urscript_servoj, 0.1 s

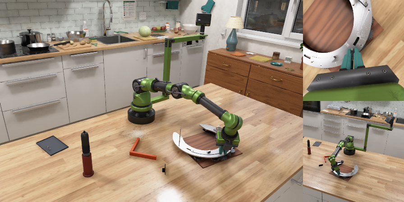R joints -3 72 -3 29 -20 116 5, 555 77 50, -27 26 -93, 69 73 0, 10. Camera 1101 -796 747, -71 56 -42, 61 79 3
servoj([-0.0451, 1.2580, -0.0511, 0.5065, -0.3502, 2.0240, 0.0862])
rq_move(228)

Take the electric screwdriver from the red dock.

servoj([-0.0393, 1.2409, -0.0591, 0.5038, -0.3673, 2.0536, 0.0669])
